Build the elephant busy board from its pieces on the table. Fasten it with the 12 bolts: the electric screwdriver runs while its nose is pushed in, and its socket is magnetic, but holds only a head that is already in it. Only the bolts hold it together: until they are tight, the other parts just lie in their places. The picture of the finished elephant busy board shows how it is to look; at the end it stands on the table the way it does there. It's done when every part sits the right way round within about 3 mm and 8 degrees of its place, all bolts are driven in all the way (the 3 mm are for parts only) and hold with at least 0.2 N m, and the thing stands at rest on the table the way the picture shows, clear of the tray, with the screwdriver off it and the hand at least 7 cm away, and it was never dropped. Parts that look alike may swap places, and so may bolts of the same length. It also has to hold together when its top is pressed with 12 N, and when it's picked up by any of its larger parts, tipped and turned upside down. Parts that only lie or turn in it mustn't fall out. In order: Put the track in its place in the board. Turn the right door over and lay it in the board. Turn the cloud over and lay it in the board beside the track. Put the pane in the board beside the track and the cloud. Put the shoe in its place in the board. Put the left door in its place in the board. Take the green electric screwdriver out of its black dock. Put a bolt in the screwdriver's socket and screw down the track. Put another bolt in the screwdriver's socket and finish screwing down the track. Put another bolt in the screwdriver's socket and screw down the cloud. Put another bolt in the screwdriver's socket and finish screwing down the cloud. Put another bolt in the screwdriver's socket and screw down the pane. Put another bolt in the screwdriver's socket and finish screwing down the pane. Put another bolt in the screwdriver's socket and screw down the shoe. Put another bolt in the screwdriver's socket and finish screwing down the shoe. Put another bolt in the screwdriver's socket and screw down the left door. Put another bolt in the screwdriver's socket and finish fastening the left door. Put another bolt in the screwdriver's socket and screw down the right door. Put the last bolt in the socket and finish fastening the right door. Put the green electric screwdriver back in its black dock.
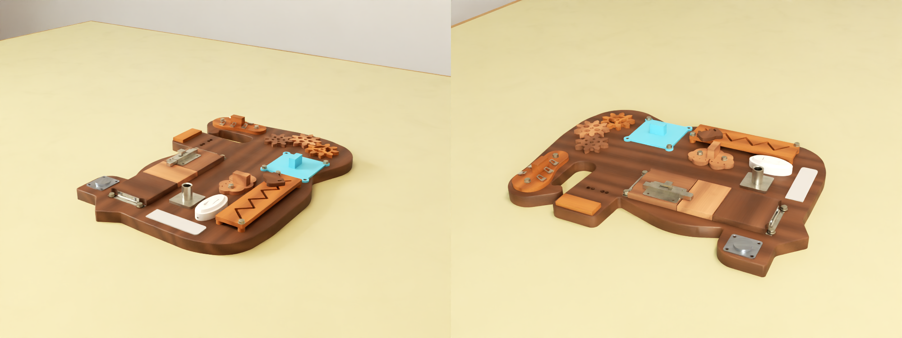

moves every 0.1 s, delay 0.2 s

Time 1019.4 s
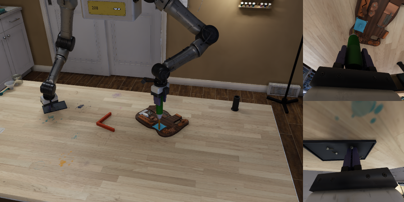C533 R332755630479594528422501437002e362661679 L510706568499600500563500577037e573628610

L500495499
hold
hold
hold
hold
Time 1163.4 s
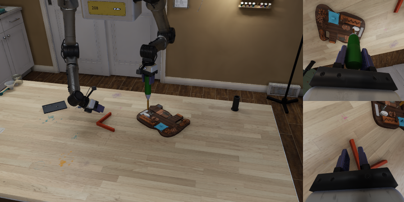C533 R418743607569566529570449450026e370666659 L499693602499600499423500563037e526648680

R464501517474476498500 L548505504e524481509
R465501515475475498500 L545506503
R464501515476474498500 L540507503500500499500
R464500516476474499500 L532507503
R464500516476474499500 L522506502
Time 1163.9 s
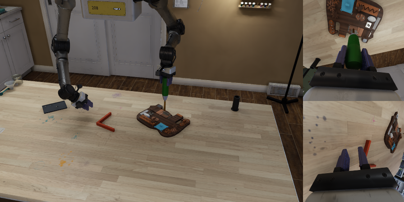C533 R399743616560576524576436513026e353661669 L524697604499600499423500563037e539639684

R463499514477473499500 L511505501
R463499514478472500500 L505504500
R463499514479472501500
R463499516480471501500
R462500516480470501500
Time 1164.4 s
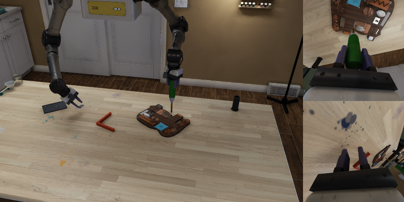C533 R380743623550584518554453570026e338652675 L530700604500600499423501563037e542637684

R462500516481470501500
R462500516482470502500
R463500516483470502500
R466503514484471502500
R470506512486474502500
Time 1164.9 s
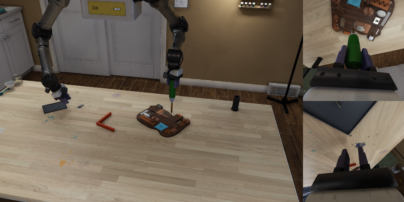C533 R360742632539591513506483598026e324641679 L530700604500600499423501563037e542637684

R477508510490480502500
R484509507493486502500
R491509503496493501500
R497508501
R499504500500499500500
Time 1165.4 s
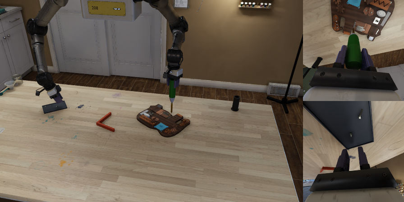C533 R349746637533594509474500597026e321637679 L530700604500600499423501563037e542637684

R500501499
hold
hold
hold
hold
hold
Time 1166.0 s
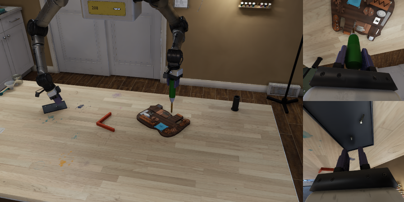C533 R348747636533594510473500596026e321638678 L530700604500600499423501563037e542637684

hold
hold
hold
hold
hold
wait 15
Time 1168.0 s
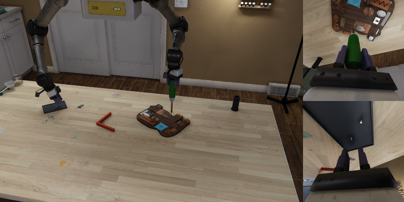C533 R348747636533594510473500596026e321638679 L530700604500600499423501563037e542637684

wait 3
R500500500500500500483
R500503500500503500500 L501500500
R498508500500507500500 L502503501
R499511500500507500500 L502505502
R501513500 L501506502
R501512499 L500506500
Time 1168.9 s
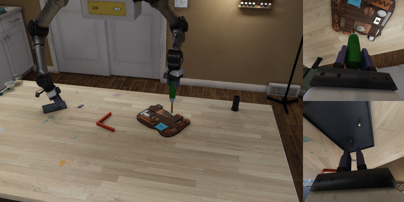C533 R348750637534594507480500598008e323640679 L530701605500600499423501563037e542637684

R500509500 L500504499
R499506500 L500503499
R500504500500500500492 L501502500
L500501499
R501501499 L500500499
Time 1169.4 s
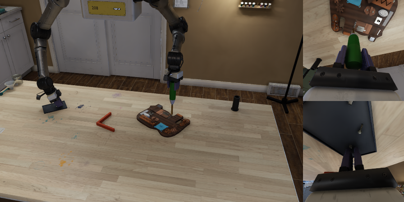C533 R348755636534594507481500598008e326643677 L530704605500600499423501563037e541638684

L499501500
L500502500
hold
hold
L501499500
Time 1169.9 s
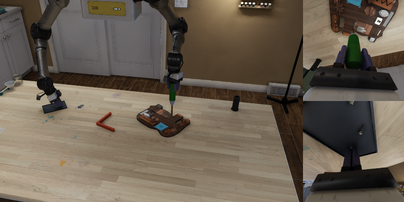C533 R348755636534594507481500598002e326643677 L530706604500600499423501563037e541638683

hold
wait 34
R500498500
R500494499 L500499501
R500487499501501500500 L499499502
R502481499501503500500 L498500501
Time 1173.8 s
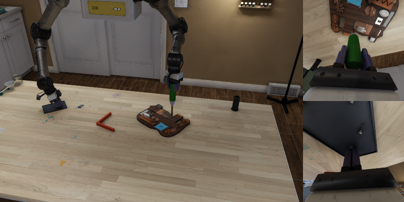C533 R348754636534594507481500598002e325642677 L531706605500600499423501563037e541638683

R508478497503507499500 L499500500
R516477494506512498500 L503500499
R525479490510519497500e502500505 L502499498
R533482488514525496500 L499500498
R538485487516528496500 L498499500
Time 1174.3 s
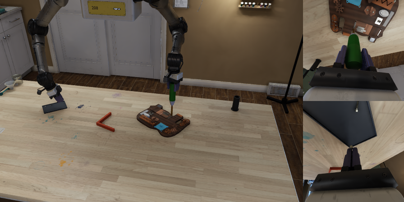C533 R354743634537593509498491600002e322638680 L531706605500600499423500563037e541638683

R539486485517529497500 L502498502
R540487485519529497500
R541487484519529497500 L502499499
R540489484520529498500 L499499499
R540492486521528499500 L498499502
